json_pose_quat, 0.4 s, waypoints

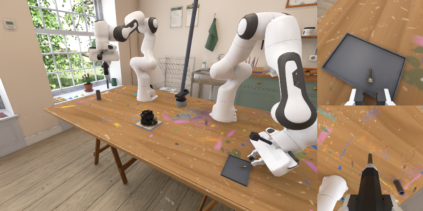R 432 -396 1111, 0 0 -100, 57 -82 0, 30. L 502 575 810, 29 -65 -70, -91 -41 0, 16. Camera 1137 532 1252, -77 -52 -37, -56 83 0
{"right": {"position": [0.432, -0.396, 1.111], "rotation": [0.000, -0.954, -0.301, 0.001], "gripper": 0.030}, "left": {"position": [0.502, 0.575, 0.810], "rotation": [0.209, 0.776, -0.500, 0.322], "gripper": 0.016}}

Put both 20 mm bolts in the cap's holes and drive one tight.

{"right": {"position": [0.432, -0.395, 1.112], "gripper": 0.000}, "left": {"position": [0.511, 0.557, 0.780], "rotation": [0.214, 0.770, -0.509, 0.320]}}
